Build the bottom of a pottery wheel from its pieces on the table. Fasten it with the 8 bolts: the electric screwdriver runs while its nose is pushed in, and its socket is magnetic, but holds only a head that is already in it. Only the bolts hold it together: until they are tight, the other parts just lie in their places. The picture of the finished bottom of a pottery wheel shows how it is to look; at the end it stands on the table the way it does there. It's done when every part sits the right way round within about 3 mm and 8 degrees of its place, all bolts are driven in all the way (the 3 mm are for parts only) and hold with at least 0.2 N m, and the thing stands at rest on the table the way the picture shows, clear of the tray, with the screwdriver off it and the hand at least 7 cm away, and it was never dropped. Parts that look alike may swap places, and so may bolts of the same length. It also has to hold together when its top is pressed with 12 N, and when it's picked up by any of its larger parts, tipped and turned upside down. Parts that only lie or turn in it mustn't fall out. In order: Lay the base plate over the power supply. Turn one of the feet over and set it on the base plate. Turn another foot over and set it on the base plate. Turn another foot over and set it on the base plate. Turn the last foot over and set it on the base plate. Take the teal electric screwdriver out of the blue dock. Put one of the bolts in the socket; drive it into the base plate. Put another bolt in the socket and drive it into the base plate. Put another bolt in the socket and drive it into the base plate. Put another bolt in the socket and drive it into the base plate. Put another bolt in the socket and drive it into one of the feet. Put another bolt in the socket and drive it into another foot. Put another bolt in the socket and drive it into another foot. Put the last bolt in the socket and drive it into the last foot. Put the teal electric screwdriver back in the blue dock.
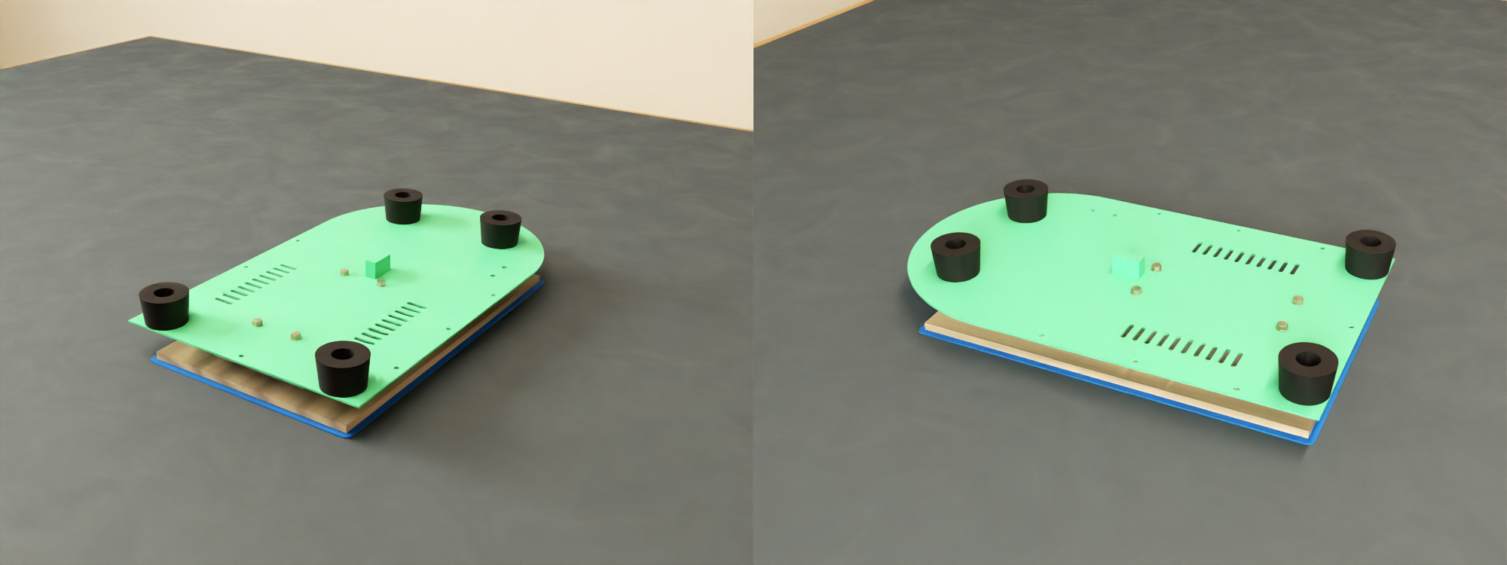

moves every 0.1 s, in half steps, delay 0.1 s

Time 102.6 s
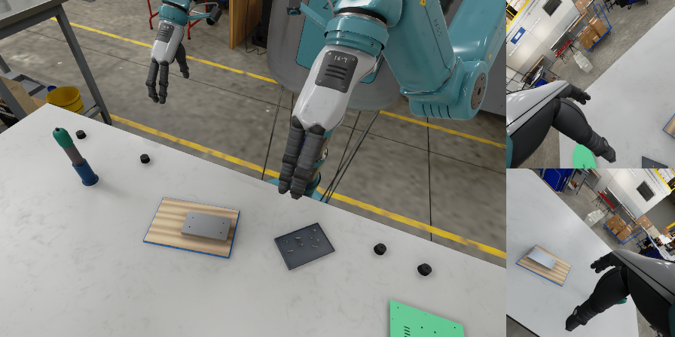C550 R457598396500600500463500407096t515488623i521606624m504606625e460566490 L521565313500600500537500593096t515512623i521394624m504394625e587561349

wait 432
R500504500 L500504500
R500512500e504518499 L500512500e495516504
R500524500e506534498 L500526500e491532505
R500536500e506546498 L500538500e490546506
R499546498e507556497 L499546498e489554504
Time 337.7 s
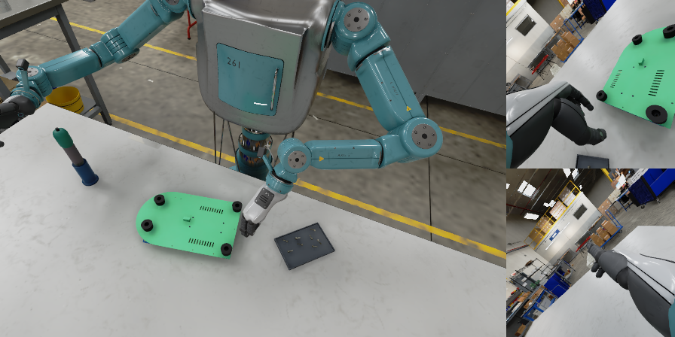C550 R366622373570496428429506430000t564596579i523581605m505584611e399620476 L511658335500600500561500580029t515483624i516423626m507456574e599604363

R509560580467492474500
R510558577469492475500e549544481
R515550563472494478500
R525540542478494481500
R537526514484494487500e536528477
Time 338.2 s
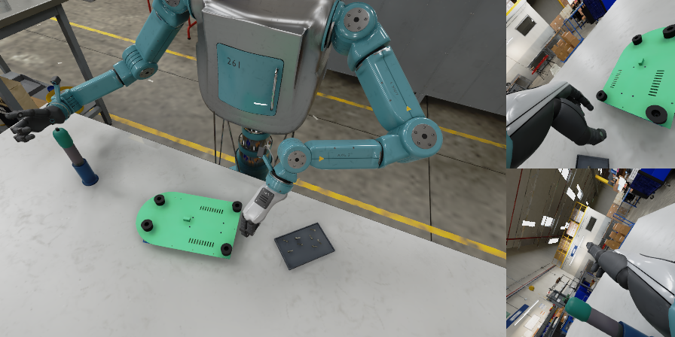C550 R369635392568463436432502427000t564596579i523581605m504584611e411630473 L511658335500600500561500580029t515483624i516423626m507456574e599604363

R549514483491496493500
R555506464495496498500
R551502459
R545500461
R542500465
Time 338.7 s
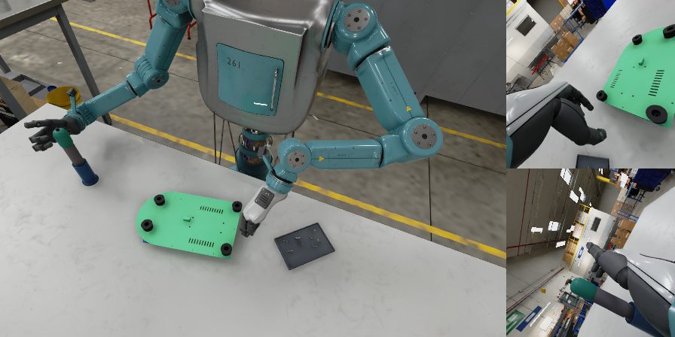C550 R380636384568460439433500425000t564596579i523581605m504584611e420636470 L511658335500600500561500580029t515483624i516423626m507456574e599604363

R540500470
R536498476
R529496487
R522494496
R517494500
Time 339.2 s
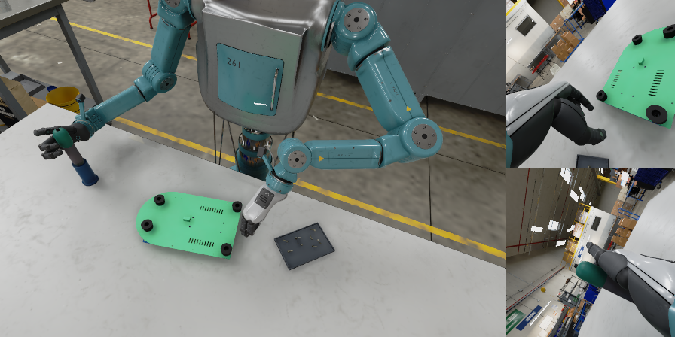C550 R390635379568460439434500425000t564596579i523581605m504584611e426639470 L511658335500600500561500580029t515483624i516423626m507456574e599604363

R513498501
R507498502
hold
hold
R500500500
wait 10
Ri499492496m500491496
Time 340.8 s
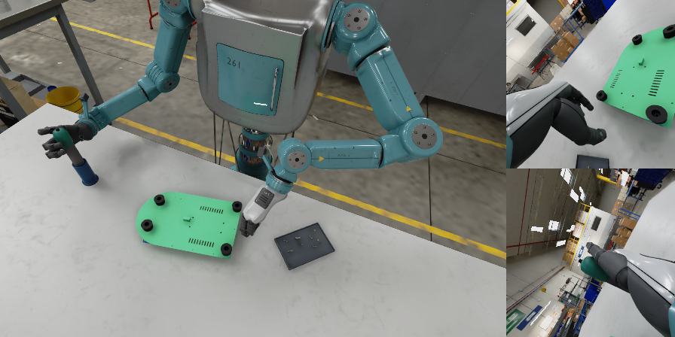C550 R391634379568460439434500425000t564596579i523581605m504584611e427639471 L511658335500600500561500580029t515483624i516423626m507456574e599604363

Ri499487493m500486492
Ri499487493m500486492
Ri500503502m500488491
Rm500489490
Rm500491489
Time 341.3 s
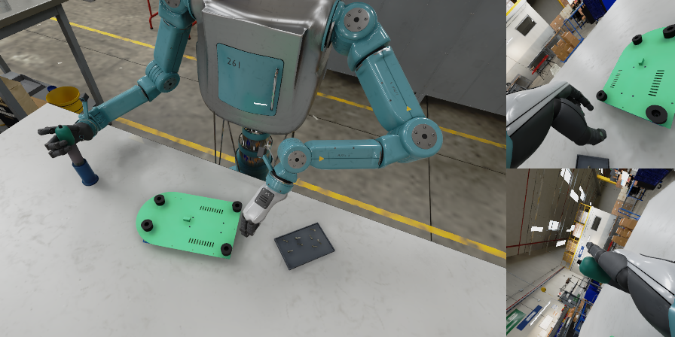C550 R391634379568460439434500425000t564596579i522574602m504564598e427639471 L511658335500600500561500580029t515483624i516423626m507456574e599604363

Rm501492489
Ri500497498m501495492
R500500500t499500500i500495496m500499498
R499500498t500500501i499494496m499498497
R498500494i499493496m499497496
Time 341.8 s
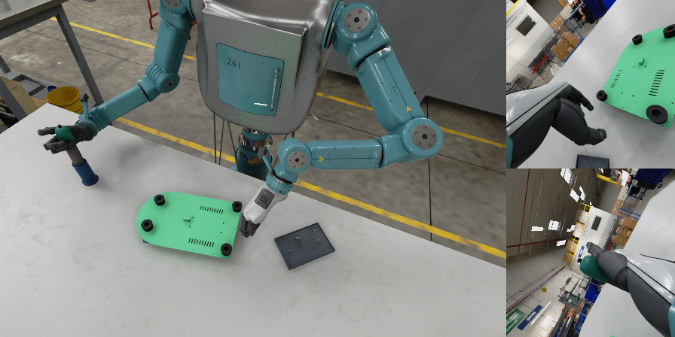C550 R391634378568460439434500425000t565596580i523570599m505557589e428639471 L511658335500600500561500580029t515483624i516423626m507456574e599604363

R498500488i499492495m500497494
R499500485i500492494m500496494
R498500488t498500500i500493494m500497494
R498500490i500495495m500497494
Ri500495495m500497494
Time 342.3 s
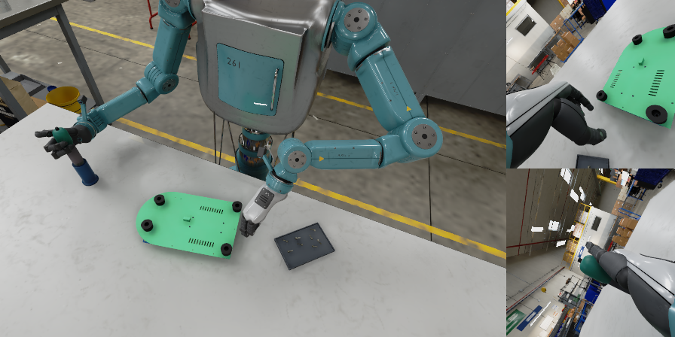C550 R391634375568459439434500425000t564596579i523561593m505553585e427639468 L511658335500600500561500580029t515483624i516423626m507456574e599604363

Ri500495495m500497494
Ri500495495m500498494
R498500501m500498494
Ri499496495m500498494
Ri499496495m500498494
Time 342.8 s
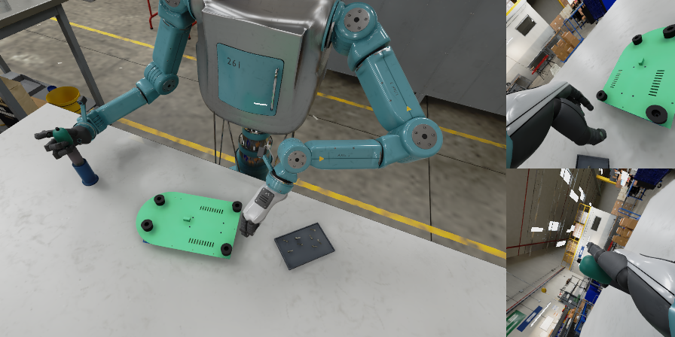C550 R391634375568459439433500425000t564596579i523557591m505549583e427639468 L511658335500600500561500580029t515483624i516423626m507456574e599604363

Ri499496495m500498494
Ri500496495m500498493
Ri501496495
Rm500498493
Ri500496494
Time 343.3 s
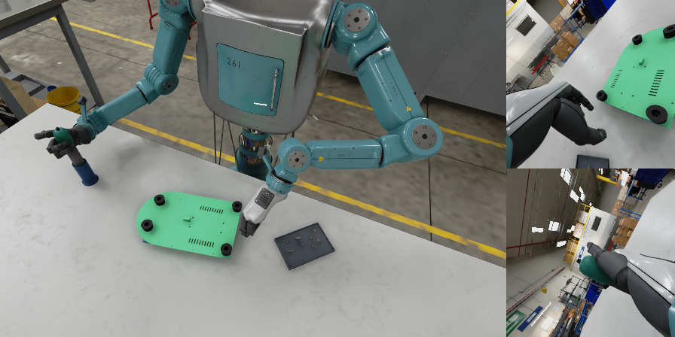C550 R391634375568459439433500425000t564596579i521555591m505546581e427639467 L511658334500600500561500580029t515483624i516423626m507456574e599604363

hold
Ri500496494m500499493
hold
Rm500499493
Ri500496493m500499492
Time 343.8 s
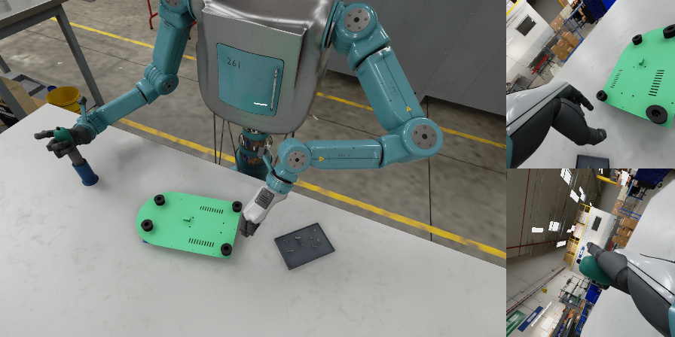C550 R391634375568459439434500425000t564596579i522553590m505545580e427639467 L511658334500600500561500580029t515483624i516423626m507456574e599604363

hold
Rm500499492
Ri500496493
Rm500499492
hold
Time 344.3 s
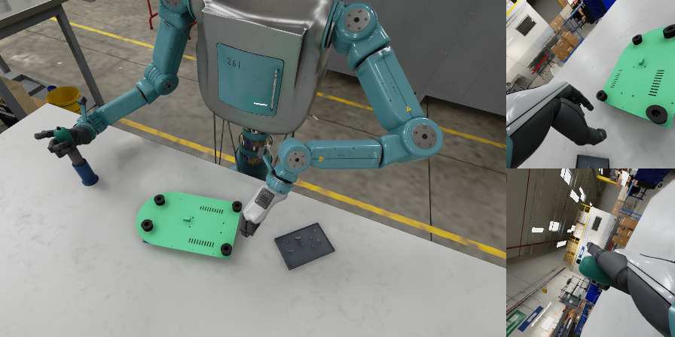C550 R391634375568459440434500425000t564596579i522551590m505543579e427639467 L511658334500600500561500580029t515483624i516423626m507456574e599604363

hold
Ri500496492
Rm500499492
hold
Rm500500492
